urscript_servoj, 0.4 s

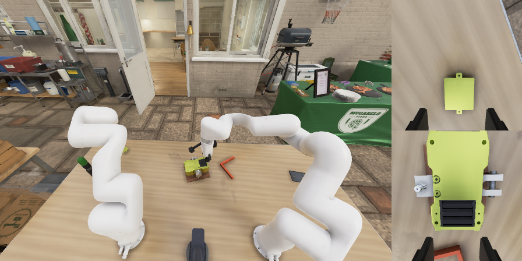R joints 143 -45 -92 118 -49 69 -34, 442 -36 154, 1 -1 -100, 96 28 0, 53. L joints -2 38 -34 93 24 56 19, 580 623 92, -1 0 -100, 89 -45 -1, 66. Camera -76 4 816, 75 4 -66, 5 -100 0
servoj([2.5031, -0.7800, -1.6134, 2.0533, -0.8537, 1.2078, -0.5914]) # right
rq_move(102) # right
servoj([-0.0390, 0.6696, -0.5905, 1.6240, 0.4249, 0.9851, 0.3282]) # left
rq_move(67) # left

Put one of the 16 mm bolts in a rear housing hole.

servoj([2.1868, -0.7644, -1.4421, 2.1921, -0.8200, 1.2190, -0.5888]) # right
rq_move(107) # right
